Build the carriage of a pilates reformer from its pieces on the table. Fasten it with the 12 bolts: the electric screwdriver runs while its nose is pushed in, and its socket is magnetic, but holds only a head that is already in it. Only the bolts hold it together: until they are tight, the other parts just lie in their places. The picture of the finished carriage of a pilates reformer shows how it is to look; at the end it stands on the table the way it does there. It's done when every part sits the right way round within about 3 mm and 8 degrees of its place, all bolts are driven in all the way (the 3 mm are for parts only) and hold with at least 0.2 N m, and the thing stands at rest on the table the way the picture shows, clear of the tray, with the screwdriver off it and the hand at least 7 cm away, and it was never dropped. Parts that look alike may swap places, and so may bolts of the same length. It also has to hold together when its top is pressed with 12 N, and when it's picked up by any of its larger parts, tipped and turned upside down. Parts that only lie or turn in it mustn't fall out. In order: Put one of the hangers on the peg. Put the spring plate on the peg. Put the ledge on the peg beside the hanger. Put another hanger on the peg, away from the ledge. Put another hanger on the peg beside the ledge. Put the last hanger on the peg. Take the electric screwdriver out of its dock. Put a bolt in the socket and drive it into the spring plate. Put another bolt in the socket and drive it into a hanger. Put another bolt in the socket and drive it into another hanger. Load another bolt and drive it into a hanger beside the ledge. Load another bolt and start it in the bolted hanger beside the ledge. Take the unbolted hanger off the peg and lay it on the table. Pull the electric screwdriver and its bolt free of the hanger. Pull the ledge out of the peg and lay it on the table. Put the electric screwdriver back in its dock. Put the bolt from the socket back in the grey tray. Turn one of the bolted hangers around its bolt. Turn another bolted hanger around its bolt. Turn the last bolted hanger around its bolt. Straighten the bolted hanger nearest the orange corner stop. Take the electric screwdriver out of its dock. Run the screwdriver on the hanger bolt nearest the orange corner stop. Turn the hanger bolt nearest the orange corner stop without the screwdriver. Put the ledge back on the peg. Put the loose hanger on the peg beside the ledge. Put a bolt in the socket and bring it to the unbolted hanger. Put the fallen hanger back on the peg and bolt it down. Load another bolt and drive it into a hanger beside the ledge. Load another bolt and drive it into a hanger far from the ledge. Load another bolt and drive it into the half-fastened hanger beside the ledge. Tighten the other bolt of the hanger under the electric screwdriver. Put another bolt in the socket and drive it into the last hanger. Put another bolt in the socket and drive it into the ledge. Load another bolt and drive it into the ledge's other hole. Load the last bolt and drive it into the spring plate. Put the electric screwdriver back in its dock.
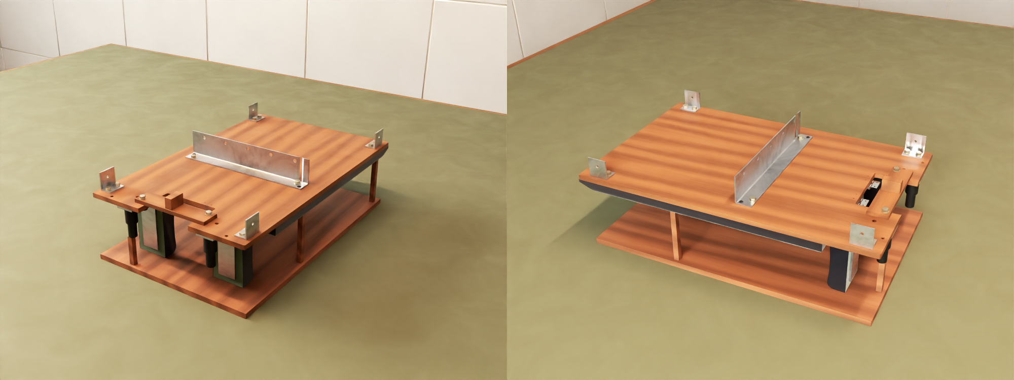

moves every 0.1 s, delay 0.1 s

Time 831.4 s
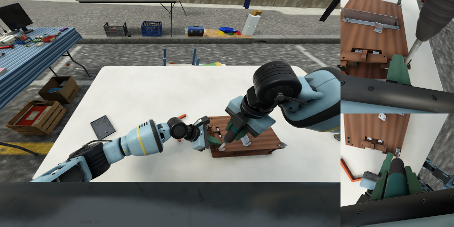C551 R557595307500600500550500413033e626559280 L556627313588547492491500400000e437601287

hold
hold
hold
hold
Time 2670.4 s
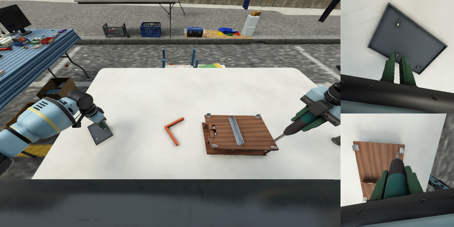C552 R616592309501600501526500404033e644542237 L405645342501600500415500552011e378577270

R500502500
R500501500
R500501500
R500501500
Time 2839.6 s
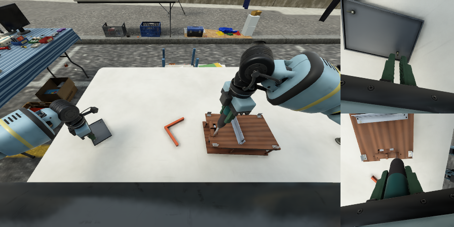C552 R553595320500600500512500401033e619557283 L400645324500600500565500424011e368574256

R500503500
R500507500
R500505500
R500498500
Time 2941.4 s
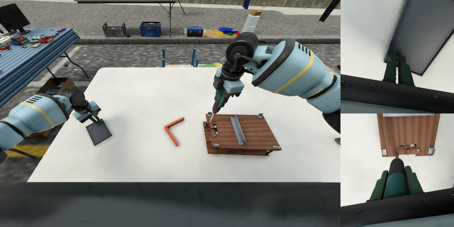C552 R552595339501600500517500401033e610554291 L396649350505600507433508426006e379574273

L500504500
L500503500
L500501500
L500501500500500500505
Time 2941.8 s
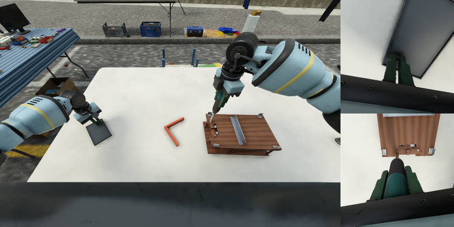C552 R552595339501600500517500401033e610554291 L396650350505600507433508426006e379575273

L500500500
hold
L499498499
L499497499
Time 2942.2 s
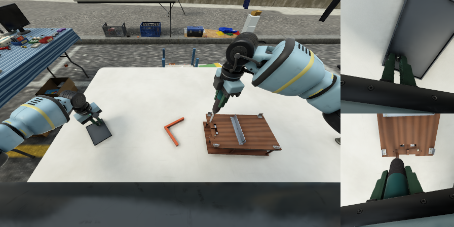C552 R552595339501600500517500401033e610554291 L396650350505600507433508426011e379574273

L500497500
hold
hold
hold
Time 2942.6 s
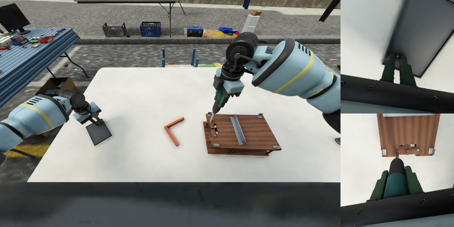C552 R552595339501600500517500401033e610554291 L396649350505600507433508426011e379574273

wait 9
L500500500500500500503
L499500500
L499500501499500501496
L497500502498500502500
L497501503497500502500
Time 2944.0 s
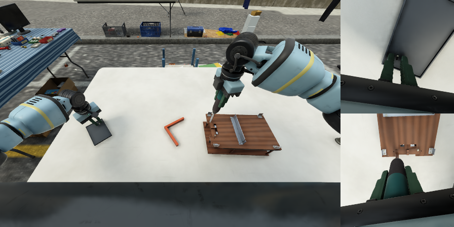C552 R552595339501600500517500401033e610554291 L396650350503600506433506426008e380574274

L496502503496500502500
L498502503496500502500
L498502502497500502500
hold
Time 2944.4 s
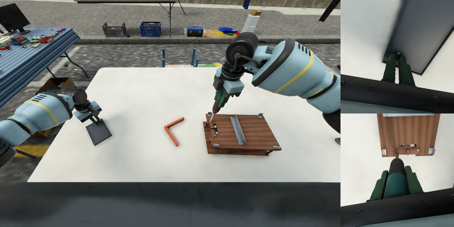C552 R552595339501600500517500401033e610554291 L395650351501600501433501426008e383574278

L500501500
L500501500
L500502500
hold
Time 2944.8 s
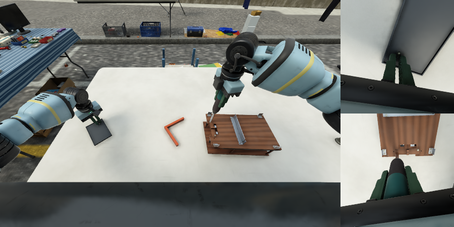C552 R552595339501600500517500401033e610554291 L395651351500600500433500426008e384575278

L500501500
L500501500
L500502499
hold
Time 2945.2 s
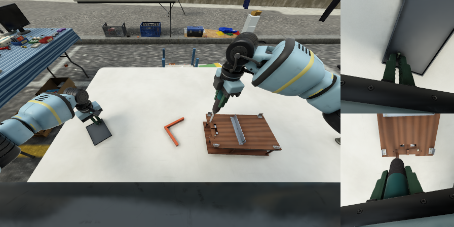C552 R552595339501600500517500401033e610554291 L395651351500600500433500426008e384575278

L500502500
L500500500
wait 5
L500500500500500500497
hold
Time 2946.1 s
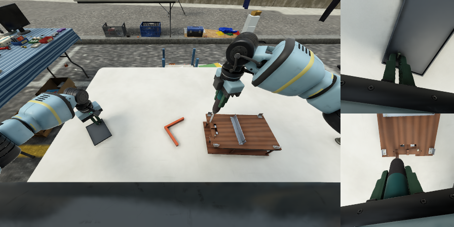C552 R552595339501600500517500401033e610554291 L395651351500600500433500426002e384575278

L500500500500500500497
hold
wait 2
L500500500500500500505
hold
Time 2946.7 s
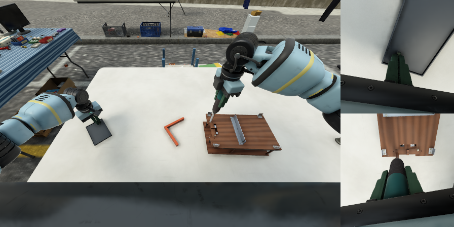C552 R552595339501600500517500401033e610554291 L395651351500600500433500426002e384575278

hold
hold
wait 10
R500497500 L500497499
R500494500 L501492499
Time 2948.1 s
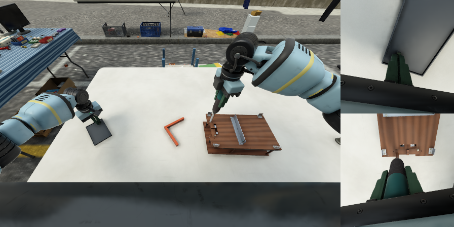C552 R552595339501600500517500401033e610554291 L395651351500600500433500426002e384575278

R500490500 L506485497499500499500
R500488499e501490501 L514480493497500497500
R499488499 L526482486493500493500
R498489499e500488501 L538487479490501490500
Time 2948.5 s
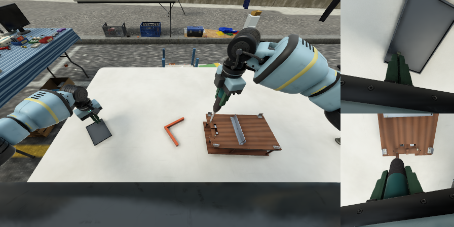C552 R552591338501600500517500401033e610551291 L399644349503600497433500426002e382573277

R490490495 L545491476487501487500
R481490490e493488505 L547492475485501485500
R470492483500499500500e488485508 L547494474483501483500
R462492480500498500500 L546492474483501482500
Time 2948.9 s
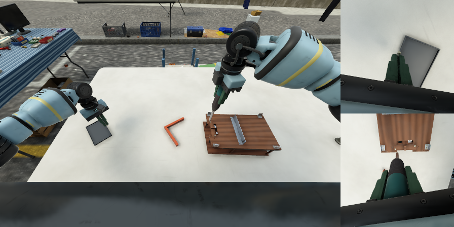C552 R546587336501600500517500401033e607546293 L418641339522595478432499427002e385575279

R457493477500498500500 L545491474483500482500
R455494476500498500500 L546491475482500482500
R455493476500498501500e473490513 L545490475482501481500
R456494476500497501500e472482512 L545489475482501481500e515514504
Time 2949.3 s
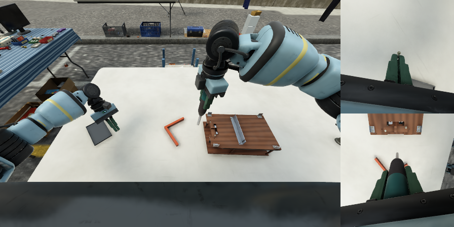C552 R525585324501600501520500402033e596543299 L440636327548574452431499428002e391581280

R456493476 L544489476483501482500
R456493476500498500500 L544489476483500482500
R456493476500498500500 L544490476484500482500
R456493477500497500500 L544489477485500483500
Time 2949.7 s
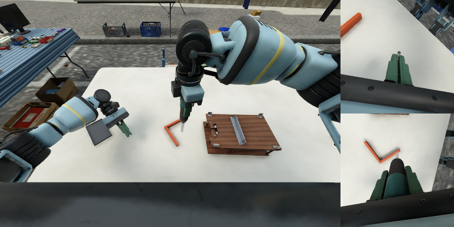C552 R509582315501600501523500403033e581539304 L457632317562548438430499429002e398589280

R456493477 L544489477486501485500
R459495478500498501500 L543491478487500487500
R465497480 L537494480491500490500
R472501484 L529497481494500493500
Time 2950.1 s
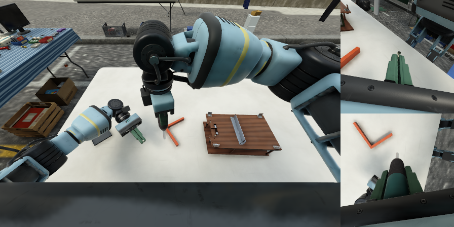C552 R489580305500600501526501404033e565537305 L477628307569519431429500429002e406597278

R483504490 L519499486
R492505496 L511501491
R498504500 L505501495
L503501497e498498500
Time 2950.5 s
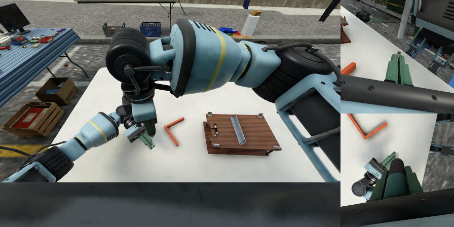C552 R484582302500600501526501403033e560538305 L483627302570516430429500429002e407600276

R500501500
hold
hold
hold
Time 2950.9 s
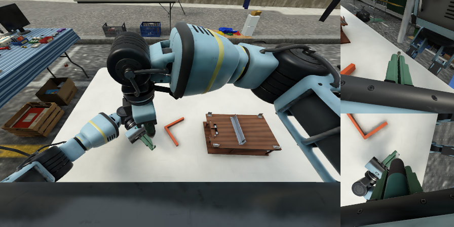C552 R484583302500600501526501404033e560538305 L483628302570516430429501429002e407599276

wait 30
R499500500
R498501500
R497505499
R497508499
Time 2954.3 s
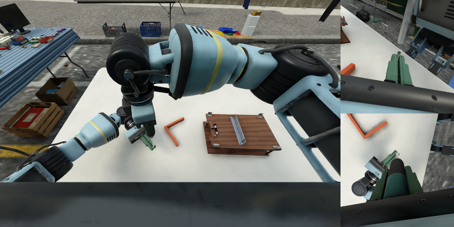C552 R483584302500600501526501403033e559539305 L483628302570516430429501429002e407599276

R498508500
R500506500
R500504500 L500499500
R500502500
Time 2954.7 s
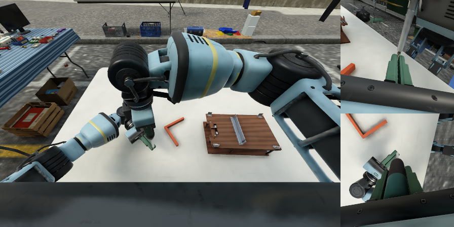C552 R483587302500600501526501403033e559541305 L483627302570516430429501429002e407599276

R500503500
R500505499
R500508500 L500499500499500499500
R500509500
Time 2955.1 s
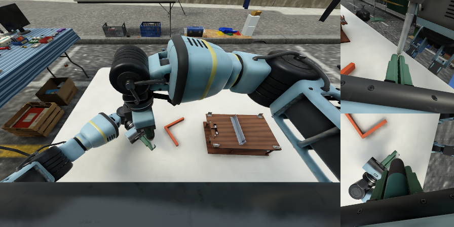C552 R483589302500600500526500404033e559541305 L483628302570516430429500429003e407599276

R500507500 L500497500499500499505
hold
R500503500 L501498500499500498500
L501498500497500497500
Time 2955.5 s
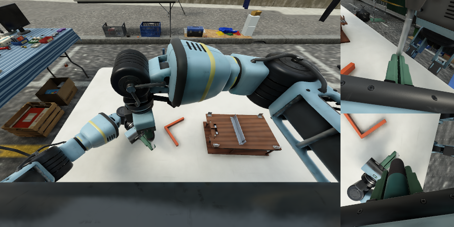C552 R483590302500600501526501404033e559542305 L483628302570514430429501429003e407599276

L501497499495500495500
L501498499494499493500
L501497499494499493500
L501497499494500494500
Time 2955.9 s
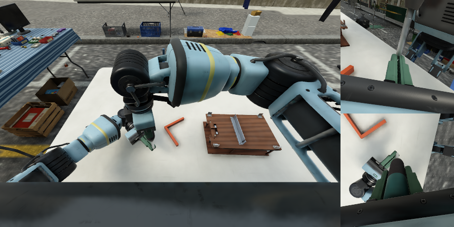C552 R483590302500600500526500404033e559542305 L483628302571504430430501429003e410601275

R501500500 L501498499496500496500
R501497500
hold
R500499500
